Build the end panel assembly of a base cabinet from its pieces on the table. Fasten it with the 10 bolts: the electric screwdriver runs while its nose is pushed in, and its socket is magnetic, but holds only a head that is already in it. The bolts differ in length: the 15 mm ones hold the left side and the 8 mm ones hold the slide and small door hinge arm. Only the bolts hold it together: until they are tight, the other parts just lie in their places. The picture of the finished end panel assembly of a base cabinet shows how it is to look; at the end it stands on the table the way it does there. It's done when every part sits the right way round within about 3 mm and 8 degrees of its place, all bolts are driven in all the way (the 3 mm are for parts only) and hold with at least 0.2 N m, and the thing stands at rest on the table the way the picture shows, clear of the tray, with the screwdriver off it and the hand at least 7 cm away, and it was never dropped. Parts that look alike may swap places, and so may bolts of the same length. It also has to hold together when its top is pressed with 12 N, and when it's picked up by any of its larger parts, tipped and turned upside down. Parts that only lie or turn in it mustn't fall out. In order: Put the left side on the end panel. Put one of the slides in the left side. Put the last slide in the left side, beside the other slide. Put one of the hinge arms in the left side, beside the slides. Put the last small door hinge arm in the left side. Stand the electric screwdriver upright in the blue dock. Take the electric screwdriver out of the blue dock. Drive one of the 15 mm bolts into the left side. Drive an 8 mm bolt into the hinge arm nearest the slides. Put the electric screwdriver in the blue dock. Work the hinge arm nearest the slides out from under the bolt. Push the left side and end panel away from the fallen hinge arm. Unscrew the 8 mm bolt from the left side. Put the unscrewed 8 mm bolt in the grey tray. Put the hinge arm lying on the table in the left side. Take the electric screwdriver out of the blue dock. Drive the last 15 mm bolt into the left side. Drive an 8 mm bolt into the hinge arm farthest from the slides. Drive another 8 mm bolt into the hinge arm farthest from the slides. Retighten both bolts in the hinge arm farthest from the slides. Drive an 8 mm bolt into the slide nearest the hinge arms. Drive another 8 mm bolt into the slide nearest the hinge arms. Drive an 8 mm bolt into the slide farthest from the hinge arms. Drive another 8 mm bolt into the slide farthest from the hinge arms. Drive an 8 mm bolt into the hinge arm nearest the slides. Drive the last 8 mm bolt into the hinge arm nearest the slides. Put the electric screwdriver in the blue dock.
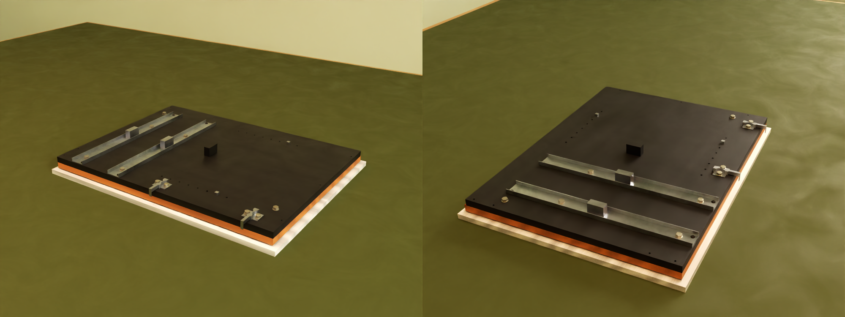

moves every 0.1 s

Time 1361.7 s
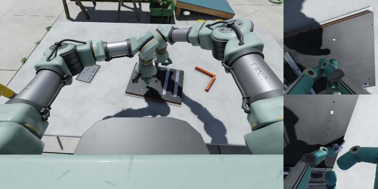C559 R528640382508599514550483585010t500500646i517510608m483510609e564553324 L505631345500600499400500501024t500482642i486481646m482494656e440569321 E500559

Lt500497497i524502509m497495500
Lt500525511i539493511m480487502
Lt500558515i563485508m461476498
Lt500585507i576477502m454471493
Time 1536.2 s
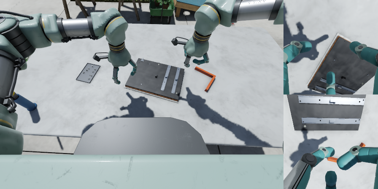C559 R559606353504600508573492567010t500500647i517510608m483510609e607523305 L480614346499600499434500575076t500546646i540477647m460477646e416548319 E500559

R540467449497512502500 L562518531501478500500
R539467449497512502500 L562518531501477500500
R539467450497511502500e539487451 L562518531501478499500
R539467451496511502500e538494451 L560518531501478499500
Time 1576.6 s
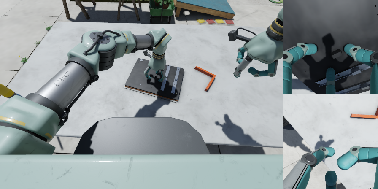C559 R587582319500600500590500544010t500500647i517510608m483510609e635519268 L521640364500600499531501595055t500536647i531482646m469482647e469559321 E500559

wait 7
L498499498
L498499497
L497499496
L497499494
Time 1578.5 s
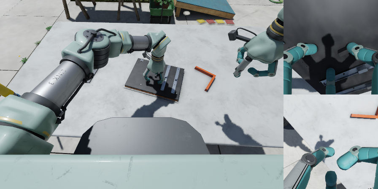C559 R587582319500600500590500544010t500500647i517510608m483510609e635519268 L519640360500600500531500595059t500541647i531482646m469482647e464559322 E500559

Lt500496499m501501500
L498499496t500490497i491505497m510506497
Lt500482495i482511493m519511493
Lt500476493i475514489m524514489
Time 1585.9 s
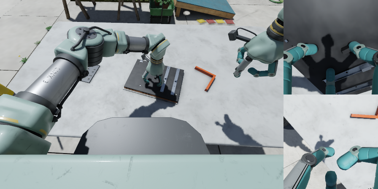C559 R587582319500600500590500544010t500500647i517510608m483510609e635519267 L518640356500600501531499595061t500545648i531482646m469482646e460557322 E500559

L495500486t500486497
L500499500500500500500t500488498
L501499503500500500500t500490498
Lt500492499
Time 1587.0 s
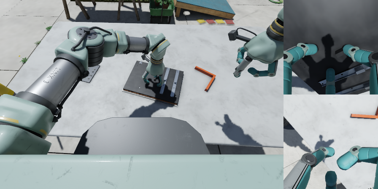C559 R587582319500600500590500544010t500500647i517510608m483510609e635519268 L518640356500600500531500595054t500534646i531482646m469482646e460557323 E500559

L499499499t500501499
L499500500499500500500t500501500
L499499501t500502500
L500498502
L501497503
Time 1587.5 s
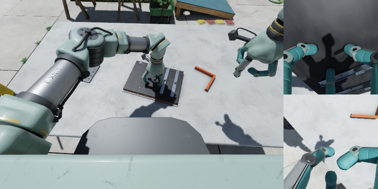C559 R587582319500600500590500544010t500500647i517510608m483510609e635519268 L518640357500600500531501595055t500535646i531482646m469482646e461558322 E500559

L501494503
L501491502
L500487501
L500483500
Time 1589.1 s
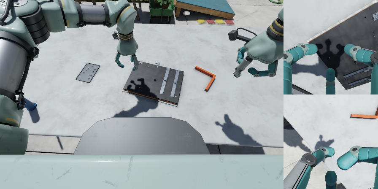C559 R587582319500600500590500544010t500500647i517510608m483510609e636519268 L483612362500600500531500595055t500536646i531482646m469482646e429537322 E500559

L445476504
L457482503
L472489502
hold
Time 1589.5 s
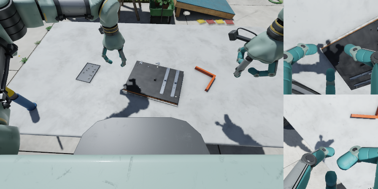C559 R587582319500600500590500544010t500500647i517510608m483510609e636519268 L470607363500600500531500595055t500536646i531482646m469482646e418533319 E500559

L493497500
hold
hold
hold
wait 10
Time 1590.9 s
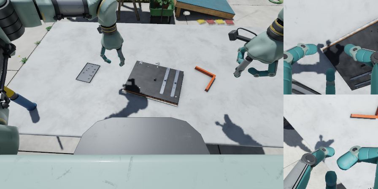C559 R587582319500600500590500544010t500500647i517510608m483510609e636519268 L469607363500600499531501595055t500536646i531482646m469482646e417533318 E500559

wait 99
L501499499
L506501498
L514505497
L526511496
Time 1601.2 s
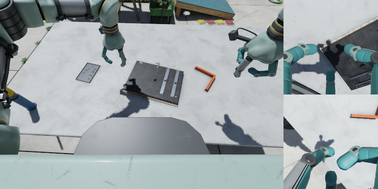C559 R587582319500600500590500544010t500500647i517510608m483510609e636519268 L471608363500600499531501595055t500536646i531482646m469482646e418533319 E500559

L538516495
L551522494
L559526493
L565527493
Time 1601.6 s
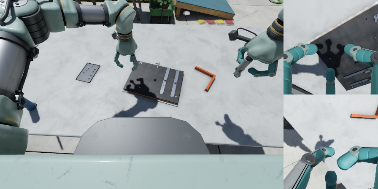C559 R587582319500600500590500544010t500500647i517510608m483510609e636519268 L486615362500600499531501595055t500536646i531482646m469482646e429537322 E500559

L567528492
L568528491501499500500
L565529490
L559528491
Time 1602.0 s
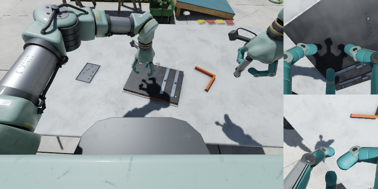C559 R587582319500600500590500544010t500500647i517510608m483510609e635519268 L507624360499600499531501595055t500536646i531482646m469482646e447545324 E500559

L549527492
L535526494
L522525495
L511523497
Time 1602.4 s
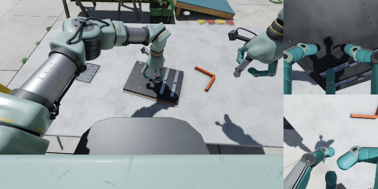C559 R587582319500600500590500544010t500500647i517510608m483510609e635519268 L518632359499600500531501595055t500536646i531482646m469482646e460552323 E500559

L505521497
L502518498
L501515498
L500510498
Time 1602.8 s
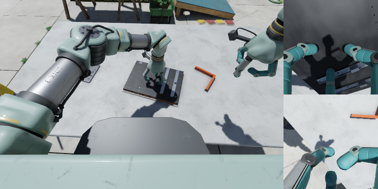C559 R587582319500600500590500544010t500500647i517510608m483510609e635519268 L519638358499600500530500595055t500536646i531482646m469482646e462556322 E500559

L500507498
L499504498
hold
L498500499
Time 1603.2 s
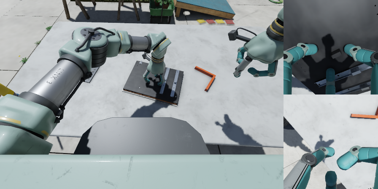C559 R587582319500600500590500544010t500500647i517510608m483510609e635519268 L519640358499600500531500595055t500536646i531482646m469482646e463558322 E500559

hold
hold
hold
Lm500501500
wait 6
L499499498
L498498497
L497498495
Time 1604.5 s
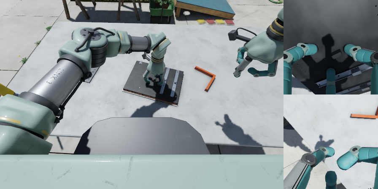C559 R587582319500600500590500544010t500500647i517510608m483510609e635519268 L519640358499600500531500595055t500536646i531482646m469483646e463558322 E500559

L497498493m500499500
L497499492
L497499490
L496499490
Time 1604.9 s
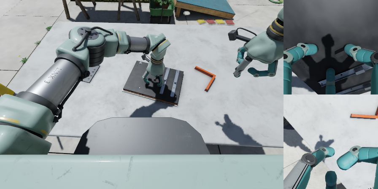C559 R587582319500600500590500544010t500500647i517510608m483510609e635519268 L518640356499600500531500595055t500536646i531482646m469482646e461557323 E500559

L496498490
L496498490
L496498489
L496498489t500494499
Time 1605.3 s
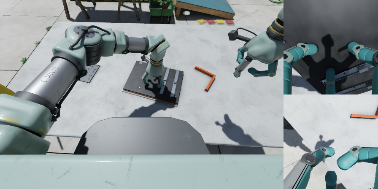C559 R587582319500600500590500544010t500500647i517510608m483510609e635519268 L517640354500600501531500595060t500543647i531482646m469482646e459557323 E500559

L495498489t500491499
L495499488t500489498
L495499488t500489498
L495501487
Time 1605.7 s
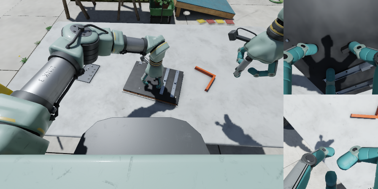C559 R587582319500600500590500544010t500500647i517510608m483510609e635519268 L517639352500600501530499595060t500542647i531482646m469482646e456556323 E500559

L496501486
L496503487t500489499
L496503486t500486498
L495505486t500487499
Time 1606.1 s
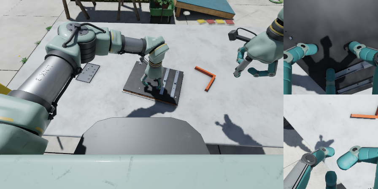C559 R587582319500600500590500544010t500500647i517510608m483510609e635519268 L516638351500600503531497595061t500545647i531482646m469482646e455555323 E500559

L495505485t500484498
L495505484t500481497
L495505483t500478496
L494506482t500481497
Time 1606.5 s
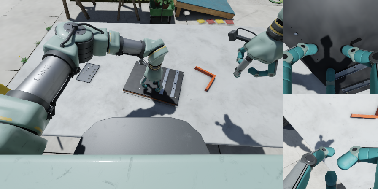C559 R587582319500600500590500544010t500500647i517510608m483510609e635519268 L515639347500600502530498595052t500532645i531482646m469482646e453555324 E500559

L496503490t500500501
L497498492t500508502
L497498492
L496498492t500505500
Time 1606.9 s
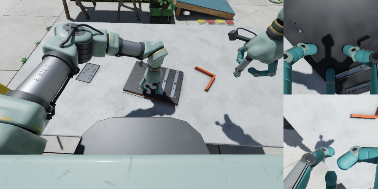C559 R587582319500600500590500544010t500500647i517510608m483510609e635519268 L514640344499600500530500595054t500534646i531482646m469482646e452555324 E500559

L496498491t500503500
L496499491
L496499491
L497499491
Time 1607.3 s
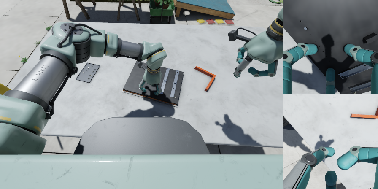C559 R587582319500600500590500544010t500500647i517510608m483510609e635519268 L513640342499600500530500595055t500536646i531482646m469482646e451555324 E500559

L497499492
L497499491
L497499491
L497499492
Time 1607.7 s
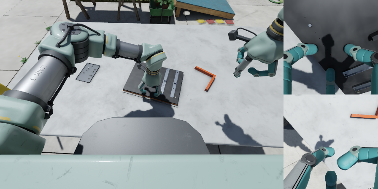C559 R587582319500600500590500544010t500500647i517510608m483510609e635519268 L513640340499600500530500595055t500536646i531482646m469482646e449555324 E500559

L497499493
hold
hold
hold
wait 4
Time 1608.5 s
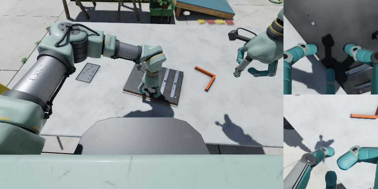C559 R587582319500600500590500544010t500500647i517510608m483510609e635519268 L512640338499600500530500595055t500536646i531482646m469482646e449555324 E500559

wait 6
L499498500
L500497502
L500495503
L500492503
L500489502
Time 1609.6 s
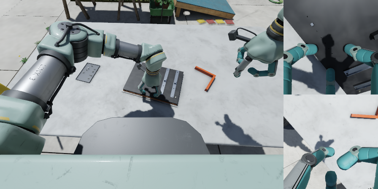C559 R587582319500600500590500544010t500500647i517510608m483510609e635519268 L513639339499600500531500595055t500536646i531482646m469482646e449554324 E500559

L500485501
L499482500
L498476500
L494472501
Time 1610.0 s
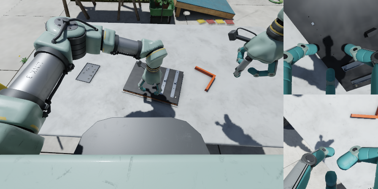C559 R587582319500600500590500544010t500500647i517510608m483510609e635519268 L513635340499600500531500595055t500536646i531482646m469482646e449551324 E500559

L485469504
L473470508
L459472512
L447475516
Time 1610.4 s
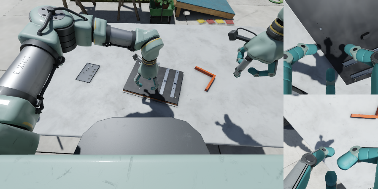C559 R587582319500600500590500544010t500500647i517510608m483510609e635519268 L508627341499600500531500595055t500536646i531482646m469482646e442545324 E500559

L440477518
L436479519
L436480518
L437480519
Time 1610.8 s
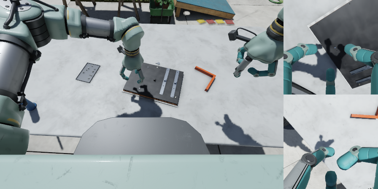C559 R587582319500600500590500544010t500500647i517510608m483510609e636519268 L489619348500600500531500595055t500536646i531482646m469482646e427539322 E500559

L438480518
L441480517
L451483514
L463487511
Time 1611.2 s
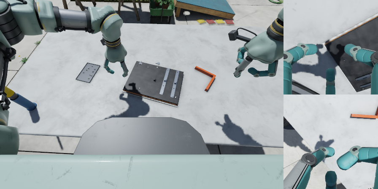C559 R587582319500600500590500544010t500500647i517510608m483510609e636519268 L471614353500600500531500595055t500536646i531482646m469482646e414535317 E500559

L478492506
hold
hold
hold
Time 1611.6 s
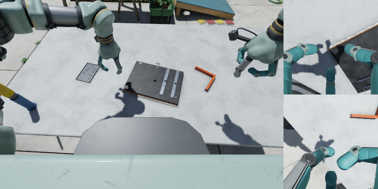C559 R587582319500600500590500544010t500500647i517510608m483510609e636519268 L466612355500600500531500595055t500536646i531482646m469482646e411534316 E500559

hold
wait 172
L504500499
L511502499
L524506500
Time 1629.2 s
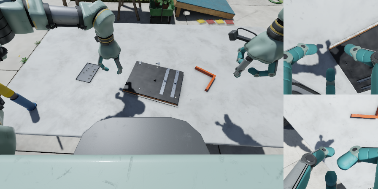C559 R587582319500600500590500544010t500500647i517510608m483510609e636519268 L467612355499600500530500595055t500536646i531482646m469482646e411534316 E500559

L537509501
L550513500
L560516500
L565517500
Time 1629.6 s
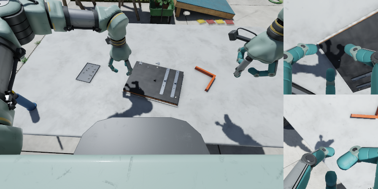C559 R587582319500600500590500544010t500500647i517510608m483510609e636519268 L477615356499600500531500595055t500536646i531482646m469482646e422537320 E500559

L567518501
L567518500
L567518499
L563518499
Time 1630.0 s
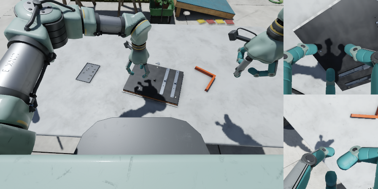C559 R587582319500600500590500544010t500500647i517510608m483510609e635519268 L500622356499600500531501595055t500536646i531482646m469482646e441543324 E500559

L557519499
L546520500
L534520501
L520519501
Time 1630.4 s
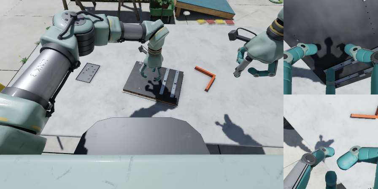C559 R587582319500600500590500544010t500500647i517510608m483510609e635519268 L516628357499600499531501595055t500536646i531482646m469482646e457549324 E500559

L510517500
L503513499
L500510498
hold
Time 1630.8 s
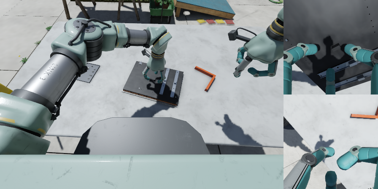C559 R587582319500600500590500544010t500500647i517510608m483510609e635519268 L518633357499600500531501595055t500536646i531482646m469482646e461553323 E500559

hold
hold
hold
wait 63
L499500499
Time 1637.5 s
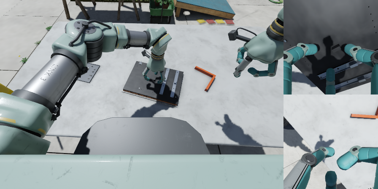C559 R587582319500600500590500544010t500500647i517510608m483510609e635519268 L518634357499600500531500595055t500536646i531482646m469482646e460553323 E500559

L498502498
L499504498
L499506498
L499507498
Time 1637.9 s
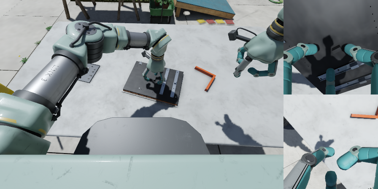C559 R587582319500600500590500544010t500500647i517510608m483510609e635519268 L518636357499600500530500595055t500536646i531482646m469482646e461554323 E500559

L499508498
L499508498
L499507498
L499506498
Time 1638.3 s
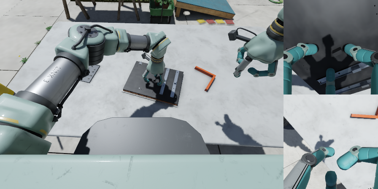C559 R587582319500600500590500544010t500500647i517510608m483510609e635519268 L518638357499600500530500595055t500536646i531482646m469482646e461556323 E500559

L499504498
hold
hold
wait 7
L498499498
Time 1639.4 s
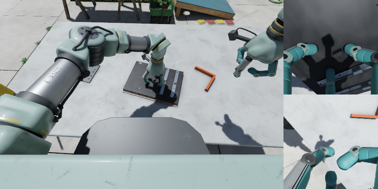C559 R587582319500600500590500544010t500500647i517510608m483510609e635519268 L518640356499600500531500595055t500536646i531482646m469482646e461557322 E500559

L498499496
L497499494
L497499493
L496498492
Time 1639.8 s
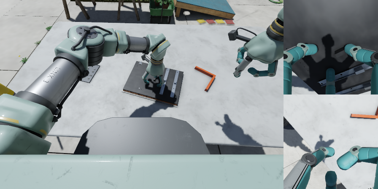C559 R587582319500600500590500544010t500500647i517510608m483510609e635519268 L518640355499600500531500595056t500537646i531482646m469482646e460557323 E500559

L496498491
L496499490t500499500
L496499490t500497500
L496499489t500494499
